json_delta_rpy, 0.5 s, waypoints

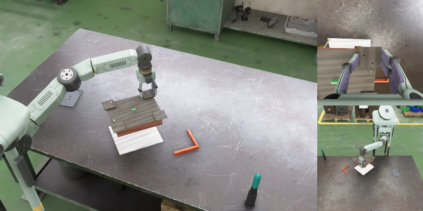R 805 -365 205, 6 -2 -100, 72 -69 6, 58. Base. Camera -465 -983 1448, 66 29 -69, 39 -92 -1

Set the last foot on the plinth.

{"arm": {"position": {"x": -3.2, "y": -2.5, "z": -2.1}, "rotation": {"roll": -0.3, "pitch": 0.0, "yaw": 0.7}, "grip": 0.42}, "base": {"forward": -0.1, "left": -0.1, "turn_left": 0.0}}
